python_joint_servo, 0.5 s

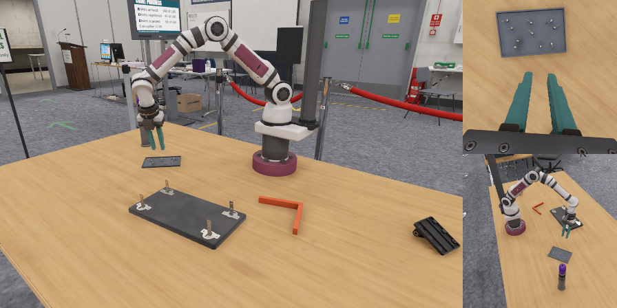R joints 37 42 88 -38 68 -79, 302 -313 865, -26 -16 -95, -57 82 2, 22. Camera 907 503 1232, -73 -57 -38, -62 79 0
arm.servo_j([0.644, 0.730, 1.540, -0.669, 1.190, -1.380])
arm.gripper.move(0.022)

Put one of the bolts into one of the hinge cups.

arm.servo_j([0.762, 0.731, 1.593, -0.615, 1.019, -1.501])
